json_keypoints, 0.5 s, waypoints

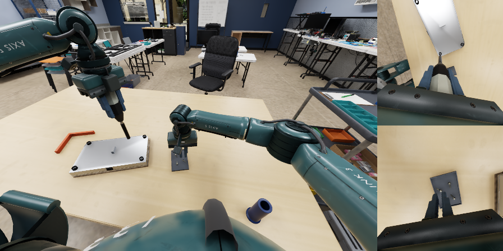R 438 96 64, -1 -1 -100, -26 97 0, 10. L 399 297 297, 0 0 -100, 96 -29 0, 33. Base. Head 10 41. Camera 113 15 522, 74 13 -66, 17 -98 0
{"right": {"points": [439.1, 97.1, 183.9, 442.2, 82.0, 64.0, 434.4, 110.6, 63.9]}, "left": {"points": [399.8, 298.0, 417.1, 424.6, 289.7, 297.1, 373.9, 305.1, 297.2]}, "base": [0.0, 0.0, 0.000], "head": [0.174, 0.715]}

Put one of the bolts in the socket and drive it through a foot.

{"right": {"points": [440.6, 131.1, 154.7, 445.1, 117.0, 34.7, 434.9, 145.0, 34.7]}, "left": {"points": [400.4, 298.9, 418.5, 409.7, 295.8, 298.5, 390.6, 301.6, 298.5]}, "base": [0.0, 0.5, 0.000], "head": [0.171, 0.715]}
